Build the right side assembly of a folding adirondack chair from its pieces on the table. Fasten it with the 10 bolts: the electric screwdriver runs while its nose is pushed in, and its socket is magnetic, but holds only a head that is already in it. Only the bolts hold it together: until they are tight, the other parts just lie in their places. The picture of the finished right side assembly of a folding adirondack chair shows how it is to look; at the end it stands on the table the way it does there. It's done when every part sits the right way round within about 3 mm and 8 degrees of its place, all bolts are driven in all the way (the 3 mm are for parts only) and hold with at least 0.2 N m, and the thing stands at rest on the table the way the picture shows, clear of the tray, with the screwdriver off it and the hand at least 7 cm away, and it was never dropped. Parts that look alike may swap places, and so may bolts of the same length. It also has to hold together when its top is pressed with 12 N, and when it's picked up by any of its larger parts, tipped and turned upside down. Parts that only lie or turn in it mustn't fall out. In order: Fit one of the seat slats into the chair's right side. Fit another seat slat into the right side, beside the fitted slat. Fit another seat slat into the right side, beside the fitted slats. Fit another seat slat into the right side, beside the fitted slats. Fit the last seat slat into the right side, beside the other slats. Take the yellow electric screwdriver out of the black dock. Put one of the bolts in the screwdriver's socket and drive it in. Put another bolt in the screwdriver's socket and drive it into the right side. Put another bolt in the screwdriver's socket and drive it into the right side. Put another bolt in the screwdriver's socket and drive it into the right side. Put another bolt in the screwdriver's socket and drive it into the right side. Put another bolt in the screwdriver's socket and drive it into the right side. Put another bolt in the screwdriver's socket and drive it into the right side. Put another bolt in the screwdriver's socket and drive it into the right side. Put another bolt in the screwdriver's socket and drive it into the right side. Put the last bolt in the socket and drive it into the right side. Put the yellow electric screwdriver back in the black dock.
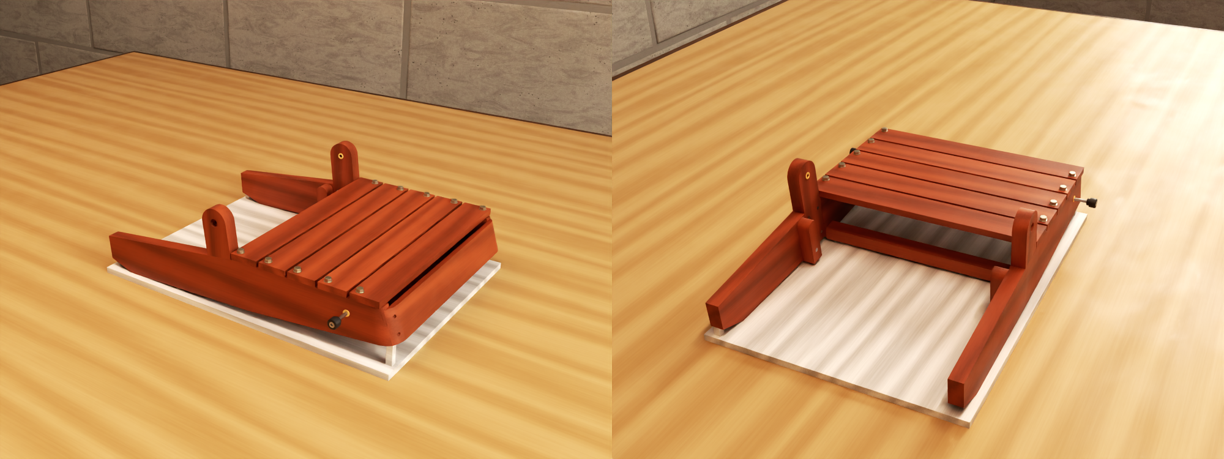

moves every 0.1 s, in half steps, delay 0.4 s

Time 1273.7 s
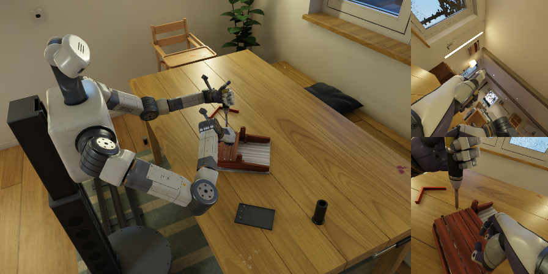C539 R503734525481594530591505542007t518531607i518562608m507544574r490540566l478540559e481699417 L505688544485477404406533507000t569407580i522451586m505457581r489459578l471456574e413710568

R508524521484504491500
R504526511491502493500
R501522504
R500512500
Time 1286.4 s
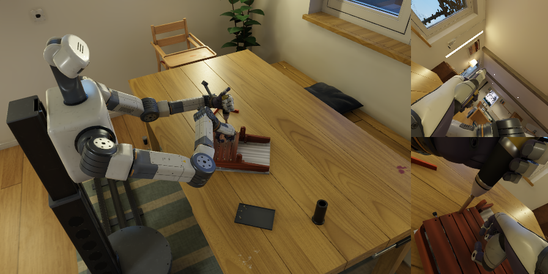C539 R507744536500600501594500535007t518531607i518562608m507544574r490540566l478540559e480695443 L505696544485478404406534507000t569407580i522450586m505457581r489459578l471455574e414710566

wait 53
R500498500 L502506502
R502494500 L502502502
R503486495 L502494502
R504478489t500497500i500504500 L501484504
R504466475500502500500t499490501i499510500 L501474504
R505456459502504500500t499491501e518482460 L498460502e494496513
R507448434504508501500t499493501i499506500 L495458497
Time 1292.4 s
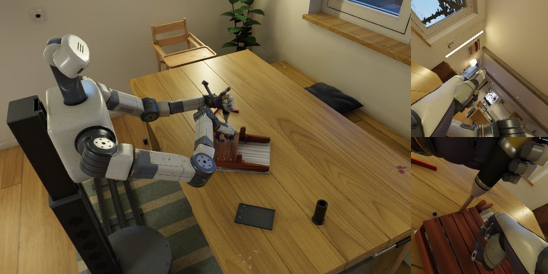C539 R507743536500600501594500535007t518531607i518562608m507544574r490540566l478540559e480695443 L505696544484478404406533508000t569407580i522451586m505457581r489459578l471455574e414710566

R512448413506508501500t500498499 L495458495
R515456398507510503500 L493460483500502500500
R518464391507510503500t500500499e508488393 L489460469500504500500
R519474387507510503500 L479462447500506500500
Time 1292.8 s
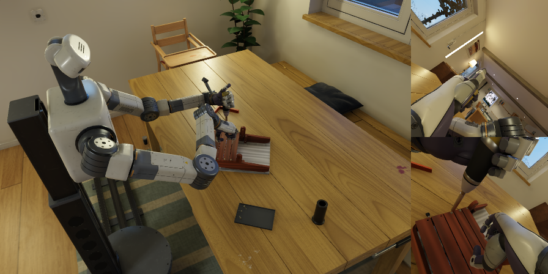C539 R508736530500600502594499534020t517523607i517571608m507544574r490540566l478540559e482693438 L505690545485477404406533507000t569407580i522451586m505457581r489459578l471455574e414710567

R519482385506510501500 L470462430502508500500e475522498
R516494382507512503500 L461462415502510498500
R516502382507512503500 L456460410500510498500
R517512384507510503500e465484386 L453462404500510500500
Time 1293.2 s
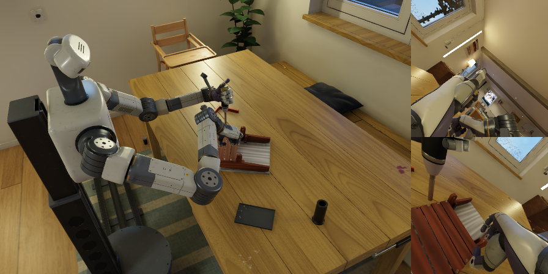C539 R512727510499600506596499527022t517522606i517572608m507544574r490540566l478540559e485691419 L504683540483477404406533509000t569407580i522451586m505457581r489459578l471455574e411711568

R517520388506510501500 L451462403500510500500
R516528390506510501500 L453464402502510500500e486516490
R516540390507510503500 L455464402500510500500
R515550394507510503500 L457462402500510500500
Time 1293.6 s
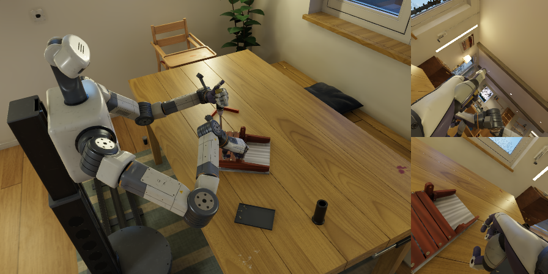C539 R515726487499599511598499520022t517521606i517572608m507544574r490540566l478540559e482689396 L496675524477477406407533515000t569407580i522451586m505457581r489459578l471455574e407716566

R514558402506510501500 L457462400500512500500m500500495e506504485
R512560417506508501500 L455462400502512498500
R511556431506508501500 L455464404502510498500
R508544450 L462468417502508500500
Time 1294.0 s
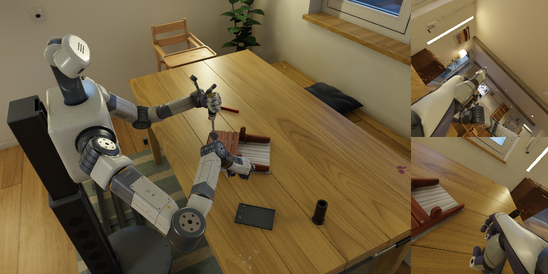C539 R518732465498599516599499513022t517521606i517572608m507544574r490540566l478540559e473686375 L486668504470477407408533521000t569407580i522451586m505457581r489459578l471455574e404720564

R505530467 L468472430500508500500
R503514483 L476480451500506500500
R501504494500502500500 L482486468
L491492485502502500500
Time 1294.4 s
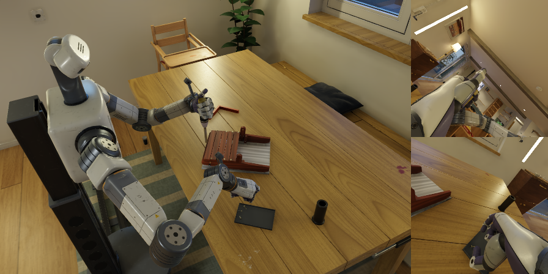C539 R521744449499598520600500507022t517521606i517572608m507544574r490540566l478540559e463682363 L477661485463477410410533528000t569407580i522451586m505457581r489459578l471455574e405721560

L497496494
hold
hold
hold
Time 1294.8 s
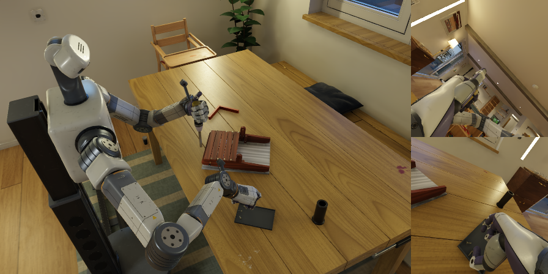C539 R521747446499598521600500506022t517521606i517572608m507544574r490540566l478540559e461682361 L473657476460476411411533531000t569407580i522451586m505457581r489459578l471455574e408721557

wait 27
R500504502t501509500i501491500
R501510504t500504499i500497499
R501522506500502500500t500510497i501491496m500500498r500500497l500500498e506508509
R502538510500504500500t501515494i502487493m500500497
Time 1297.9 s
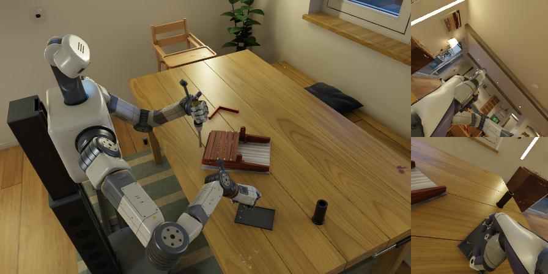C539 R521747446499598521600500506022t517521606i517572608m507544574r490540566l478540559e461682361 L473657475460476412411533532000t569407580i522451586m505457581r489459578l471455574e408720557

R500548514500504500500t502517494i503484493m500500497r500500497l501500497
R498548512500504500500t502513495m500500497r500500497
R499538506t501507498i501494500m500500497r500500497l501501498
R498528502t500504499i500496501m500500497r500500497l500501498
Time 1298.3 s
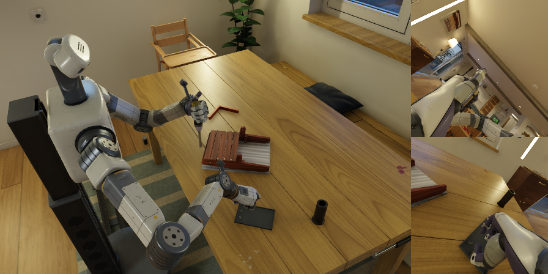C539 R522749447499598521600500505010t517530605i518565605m507544573r490540565l478540558e462683362 L473657475460477412411533532000t569407580i522451586m505457581r489459578l471455574e408720557

R498520500t499490504i498508505m499500502r500500505l500499504
R502512500t499490504i498509505m499500506
R502508498r499501504
R502506498m500500503r500500501
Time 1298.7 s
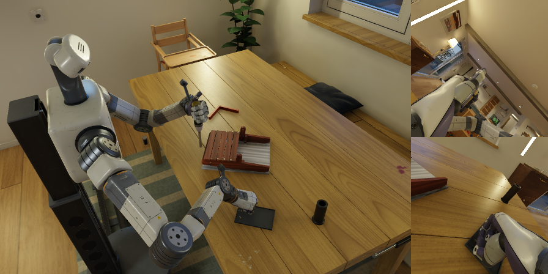C539 R522758449499598521600500503000t518542602i520554602m507544569r490540561l479540555e463688365 L473657475460476412411533532000t569407580i522451586m505458581r489459578l471455574e408720557

R500506498m500500501
hold
R500506500
Rt500499501 L500500500
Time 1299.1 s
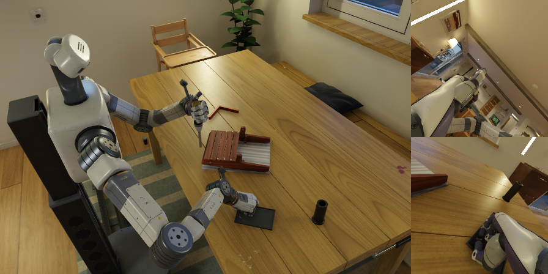C539 R522761449500598521600500503005t517533606i518562608m506544574r490541566l479539560e462689366 L473657475460476412411533532000t569407580i522451586m505458581r489459578l471455574e408720557

hold
Rt500499501
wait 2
Rt500500501i500499500
Rt500501500i500498499
Rt500504499i501496498m500500498r500500498l500501498
Rt500506498i501494497m500500497r500500497l501500497
Rt500506498m500500497l501500497
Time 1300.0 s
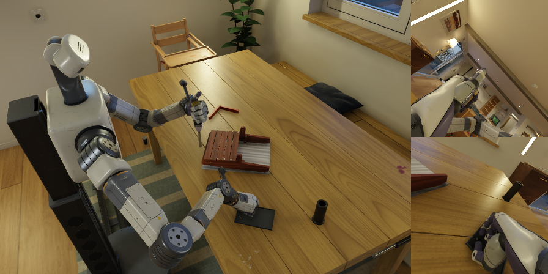C539 R522761449499598521600500503006t518532606i518562608m506544574r490540566l479539560e462689366 L473657475460477412411533532000t569407580i522451586m505458581r489459578l471455574e408720557

Rm500500497r500500497l501500497
Ri500498500m500500497r500500497
Rt500502500i500498500m500500497l500500498
Rt500502500i500498500m500500497r499500497l500500498
Rt500503500i500498500m500500497l500500498
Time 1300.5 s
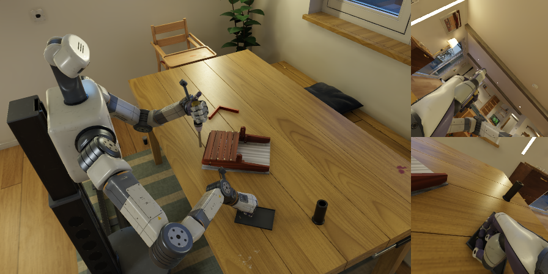C539 R522761449499598521600500503000t518537604i519557605m506544571r491540563l479539557e462690366 L473657476460476412411533532000t569407580i522451586m505458581r489459578l471455574e408720557

Rt500504499i500497500m500500497r500501497l500501498
Rm500500497r500501498l500501498
Rt500504499i500497499m500501498
R500502500m500501498r500501499l500501499
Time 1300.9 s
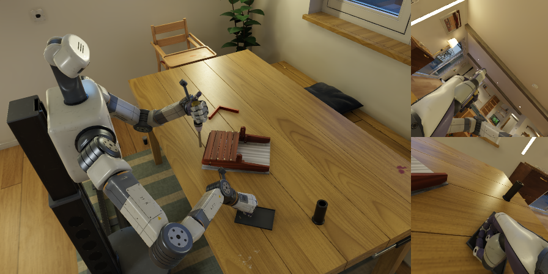C539 R522761449499598521600500503000t518539604i519554605m506544567r490540560l479539554e462690366 L473657476460477412411533532000t569407580i522451586m505458581r489459578l471455574e408720557

Ri501496499
Ri501496498r500501499l500501499
Rt500504498r499501499
Rt500505498
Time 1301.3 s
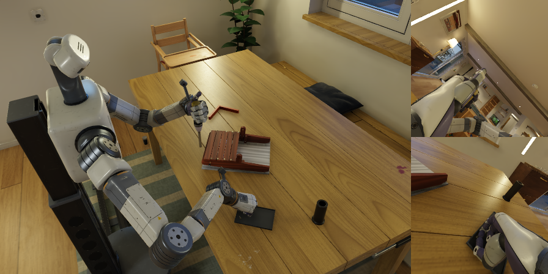C539 R522761449499598521600500503000t518540605i519554606m506544564r490541557l479540552e462690366 L473657476460477412411533532000t569407580i522451586m505458581r489459578l471455574e408720557

Rr499502499
Ri500496498
hold
hold
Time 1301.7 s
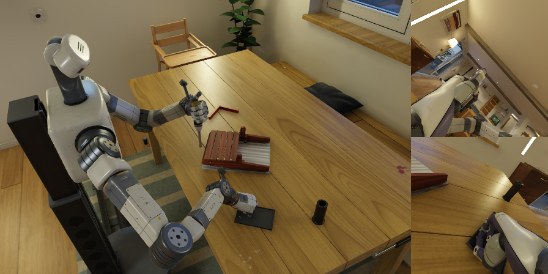C539 R522761449500598521600500503000t518540605i519554607m506545563r490542556l478542551e462690366 L473657475460477412411533532000t569407580i522451586m505458581r489459578l471455574e408720557

R500502500
R500500500
R500496498i501495497
R500490498
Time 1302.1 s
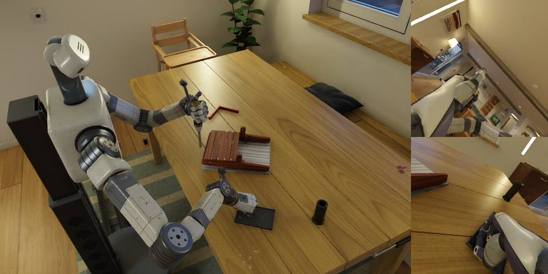C539 R522761449500598521600500503000t518541605i519554607m506545563r489543556l478542551e462690366 L473657476460477412411533532000t569407580i522451586m505458581r489459578l471455574e408720557

R498480500
R498472502t501504498
R500466500
R500464500
R500472500
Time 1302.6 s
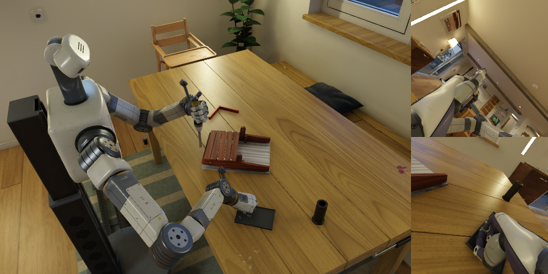C539 R522761449499598521600500503000t518541605i519554607m506545563r489543556l478542551e462689366 L473657475460476412411533532000t569407580i522451586m505458581r489459578l471455574e408720557

R500480500
R498490502
hold
hold
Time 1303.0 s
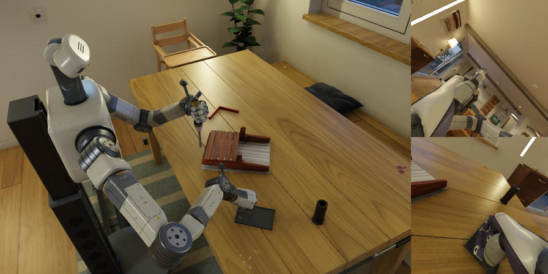C539 R522754449500598521600500503000t518541605i519554607m506545563r489543556l478542551e462687364 L473657476460476412411533532000t569407580i522451586m505458581r489459578l471455574e408720557

hold
Rt500504499
hold
hold
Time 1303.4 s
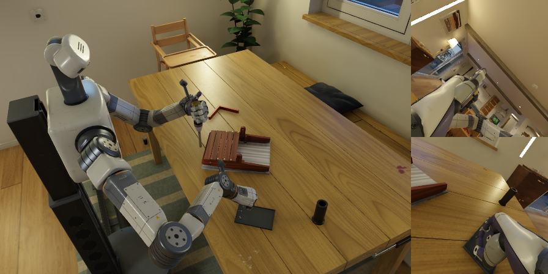C539 R521752449500598521600500503000t518541605i519554607m506545563r489543556l478542551e463686364 L473657475460476412411533532000t569407580i522451586m505458581r489459578l471455574e408720557

hold
hold
hold
hold
